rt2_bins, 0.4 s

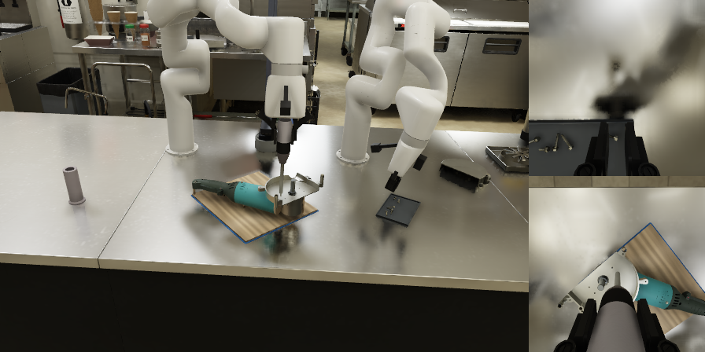R 504 59 269, 18 1 -98, 0 -100 -1, 38. L 348 411 59, -10 -18 -98, -86 50 0, 15. Camera 1468 48 674, -88 -3 -48, -5 100 3

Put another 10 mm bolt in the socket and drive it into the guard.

0 128 128 128 128 128 128 255 128 128 128 128 128 128 212
